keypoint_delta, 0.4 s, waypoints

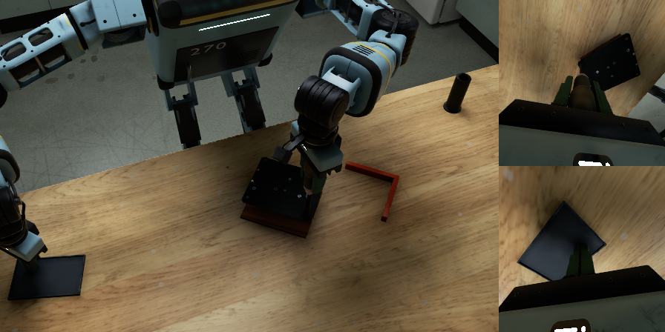R -477 1006 570, 0 100 0, -88 0 47, 2. L 116 816 652, 0 100 0, -42 0 91, 35. Camera 1022, -1 77 64, 100 1 0

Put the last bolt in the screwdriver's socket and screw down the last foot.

R500498500496500502504500498 L500505499515499469486499532
